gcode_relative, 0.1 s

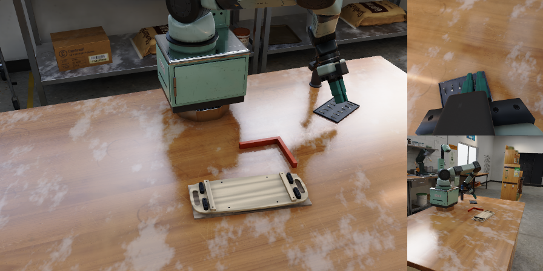R 197 419 831, 57 14 -81, 36 -93 9, 10. Camera 1178 -361 1541, -77 24 -59, 30 95 0

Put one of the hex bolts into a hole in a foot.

G91 G1 X-0.7 Y-3.4 Z-4.6 A0.7 B-3.1 C0.8 S10.0
